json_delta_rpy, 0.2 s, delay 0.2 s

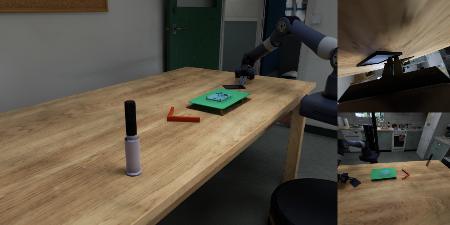R 580 72 19, -40 71 -57, -87 -49 0, 6. Base. Camera -524 1346 417, 78 -54 -33, -57 -82 -1

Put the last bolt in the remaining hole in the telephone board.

{"arm": {"position": {"x": -0.6, "y": 3.3, "z": 10.0}, "rotation": {"roll": -1.7, "pitch": -1.0, "yaw": 2.2}, "grip": 0.03}}
